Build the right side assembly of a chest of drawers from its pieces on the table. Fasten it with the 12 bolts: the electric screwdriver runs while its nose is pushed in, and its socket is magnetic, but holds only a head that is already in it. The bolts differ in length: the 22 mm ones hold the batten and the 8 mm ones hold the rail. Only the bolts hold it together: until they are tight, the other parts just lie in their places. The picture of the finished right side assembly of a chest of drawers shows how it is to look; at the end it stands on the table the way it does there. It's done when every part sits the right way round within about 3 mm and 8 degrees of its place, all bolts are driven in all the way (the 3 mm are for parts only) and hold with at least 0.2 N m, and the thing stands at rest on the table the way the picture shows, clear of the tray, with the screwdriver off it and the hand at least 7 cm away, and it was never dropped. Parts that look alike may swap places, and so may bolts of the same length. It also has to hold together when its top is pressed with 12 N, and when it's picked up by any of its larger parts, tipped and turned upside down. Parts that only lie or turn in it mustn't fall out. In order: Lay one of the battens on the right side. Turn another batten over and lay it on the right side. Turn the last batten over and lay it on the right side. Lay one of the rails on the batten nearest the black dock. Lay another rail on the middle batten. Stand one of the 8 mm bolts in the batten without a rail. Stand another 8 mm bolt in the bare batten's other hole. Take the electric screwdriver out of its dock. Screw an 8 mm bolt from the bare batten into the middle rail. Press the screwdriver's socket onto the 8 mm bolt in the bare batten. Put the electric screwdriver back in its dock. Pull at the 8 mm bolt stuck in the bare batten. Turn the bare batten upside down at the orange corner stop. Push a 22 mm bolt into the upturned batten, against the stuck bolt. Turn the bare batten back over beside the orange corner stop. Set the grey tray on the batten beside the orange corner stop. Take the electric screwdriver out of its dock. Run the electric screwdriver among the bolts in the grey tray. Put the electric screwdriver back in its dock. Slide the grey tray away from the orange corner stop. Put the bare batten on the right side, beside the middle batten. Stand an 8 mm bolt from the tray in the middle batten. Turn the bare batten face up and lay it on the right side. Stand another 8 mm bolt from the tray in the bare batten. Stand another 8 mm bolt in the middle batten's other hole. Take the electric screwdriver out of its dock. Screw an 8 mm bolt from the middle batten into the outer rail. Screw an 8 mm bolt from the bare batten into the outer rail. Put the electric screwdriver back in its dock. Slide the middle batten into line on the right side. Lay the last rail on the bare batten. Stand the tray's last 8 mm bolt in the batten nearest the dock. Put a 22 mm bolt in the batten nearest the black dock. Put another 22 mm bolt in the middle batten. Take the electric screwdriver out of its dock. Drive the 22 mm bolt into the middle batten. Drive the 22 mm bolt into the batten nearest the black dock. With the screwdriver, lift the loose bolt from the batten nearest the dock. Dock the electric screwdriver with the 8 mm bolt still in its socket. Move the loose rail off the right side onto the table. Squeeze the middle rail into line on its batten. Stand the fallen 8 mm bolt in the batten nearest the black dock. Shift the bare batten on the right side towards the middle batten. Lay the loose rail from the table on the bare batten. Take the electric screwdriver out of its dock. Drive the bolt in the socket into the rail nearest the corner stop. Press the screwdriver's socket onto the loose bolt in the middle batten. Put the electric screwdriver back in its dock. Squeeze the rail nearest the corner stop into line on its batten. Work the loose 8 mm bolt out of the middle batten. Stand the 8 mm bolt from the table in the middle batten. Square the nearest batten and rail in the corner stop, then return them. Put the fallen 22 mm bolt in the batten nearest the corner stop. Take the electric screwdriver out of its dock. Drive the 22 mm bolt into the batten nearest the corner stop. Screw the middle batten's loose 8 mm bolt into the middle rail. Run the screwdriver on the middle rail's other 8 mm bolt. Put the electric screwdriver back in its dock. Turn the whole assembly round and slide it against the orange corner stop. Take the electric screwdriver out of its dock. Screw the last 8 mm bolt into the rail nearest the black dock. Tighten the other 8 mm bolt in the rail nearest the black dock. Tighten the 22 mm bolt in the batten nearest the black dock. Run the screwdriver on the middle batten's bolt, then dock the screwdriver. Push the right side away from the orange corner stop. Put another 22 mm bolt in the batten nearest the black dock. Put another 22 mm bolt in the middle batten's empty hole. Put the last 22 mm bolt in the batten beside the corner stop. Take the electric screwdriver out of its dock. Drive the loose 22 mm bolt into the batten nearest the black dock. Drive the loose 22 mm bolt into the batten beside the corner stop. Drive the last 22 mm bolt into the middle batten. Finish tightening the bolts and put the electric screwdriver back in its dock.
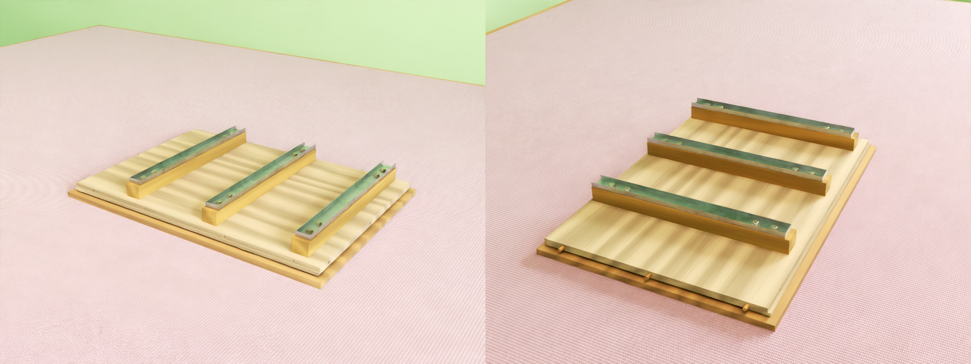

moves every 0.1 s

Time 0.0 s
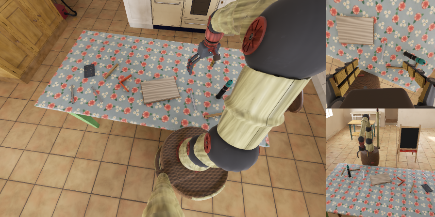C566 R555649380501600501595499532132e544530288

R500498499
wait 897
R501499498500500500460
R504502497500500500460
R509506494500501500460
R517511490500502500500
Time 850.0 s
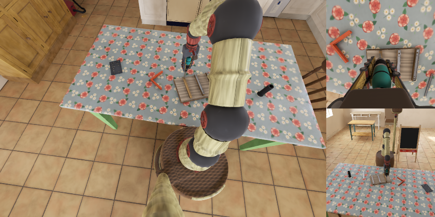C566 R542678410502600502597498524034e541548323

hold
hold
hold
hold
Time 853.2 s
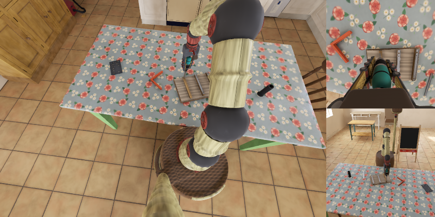C566 R542677410502600502597498524034e542547322

hold
hold
hold
hold
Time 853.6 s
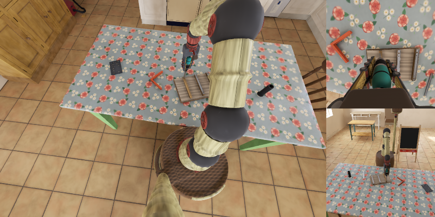C566 R542677410501600502597498524034e542547322

hold
hold
hold
hold
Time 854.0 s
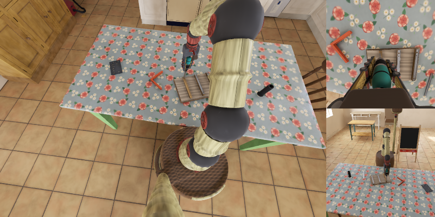C566 R542677410501600502597498524034e542547322

hold
hold
hold
hold
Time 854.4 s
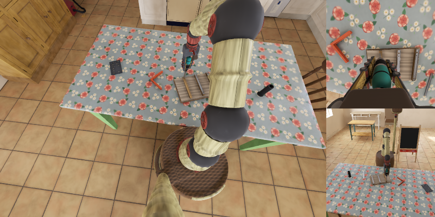C566 R542677410501600502597498524034e542547322

hold
hold
hold
hold
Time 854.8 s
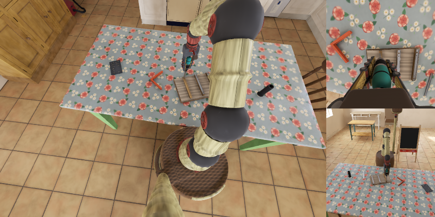C566 R542677410502600502597498524034e542547322

hold
hold
hold
hold
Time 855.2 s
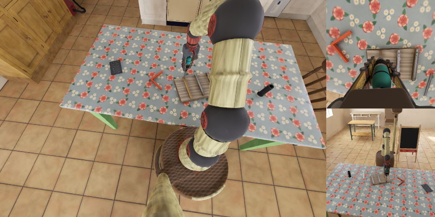C566 R542677410502600502597498524034e542547322

hold
hold
hold
hold
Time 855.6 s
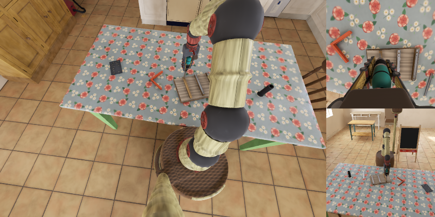C566 R542677410502600502597498524034e542547322

hold
hold
hold
hold
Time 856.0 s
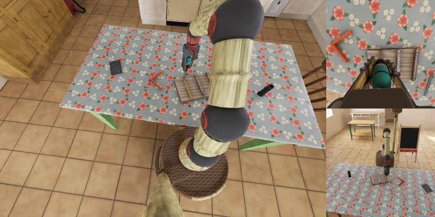C566 R542677410501600502597498524034e542547322

hold
hold
hold
hold
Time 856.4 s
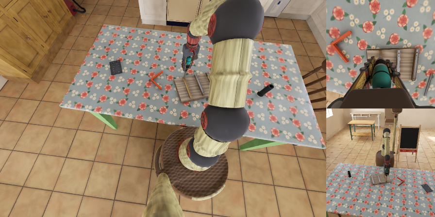C566 R542677410501600502597498524034e542547322

hold
hold
hold
hold
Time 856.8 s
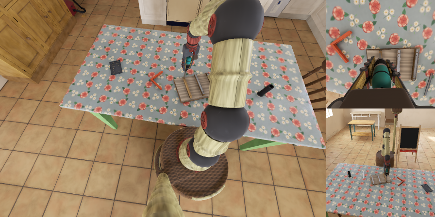C566 R542677410502600502597498524034e542547322

hold
hold
hold
hold
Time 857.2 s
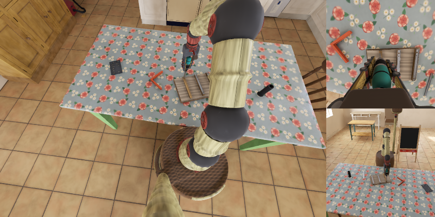C566 R542677410501600502597498524034e542547322

hold
hold
hold
hold
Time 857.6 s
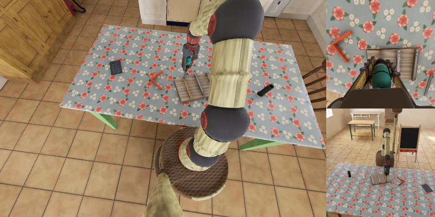C566 R542677410501600502597498524034e542547322

hold
hold
hold
hold
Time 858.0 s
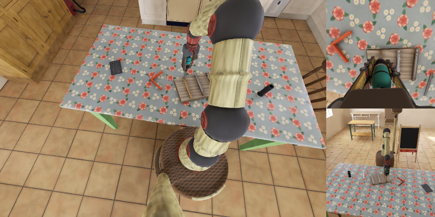C566 R542677410502600502597498524034e542547322

hold
hold
hold
hold
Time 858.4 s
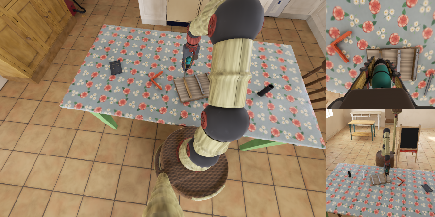C566 R542677410501600502597498524034e542547322

hold
hold
hold
hold
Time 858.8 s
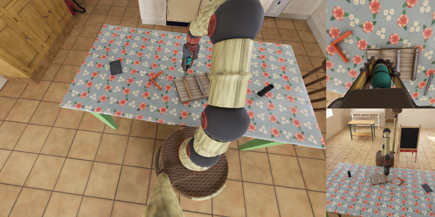C566 R542677410502600502597498524034e542547322

hold
hold
R500499499
hold
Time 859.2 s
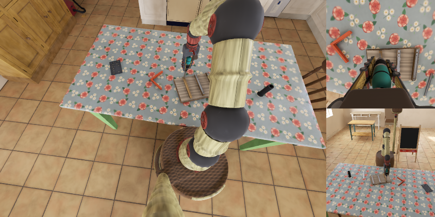C566 R542677410502600502597498524034e542547322

hold
hold
hold
hold
